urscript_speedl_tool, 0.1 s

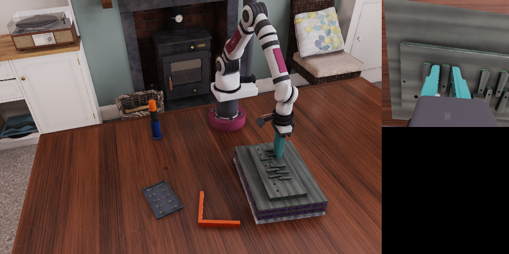R 274 745 844, 0 100 0, 15 0 -99, 17. Camera 1604, -3 59 81, 100 5 0

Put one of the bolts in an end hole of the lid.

speedl(in_tool([0.000, 0.001, -0.010, 0.00, 0.00, 0.00]), a=5)
rq_move(172)
